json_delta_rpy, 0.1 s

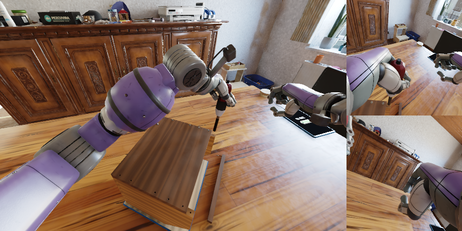R 540 -350 302, 52 13 -85, 85 0 52, 2, tips 18 34 107, 18 59 108, 6 43 74, -10 41 66. L 520 -199 337, -15 -68 -72, -98 17 4, 0, tips 15 -41 123, 22 -48 125, 6 -45 120, -11 -43 55. Base. Head -3 38. Camera 172 -4 567, 78 -4 -62, -5 -100 0

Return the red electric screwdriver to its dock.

{}
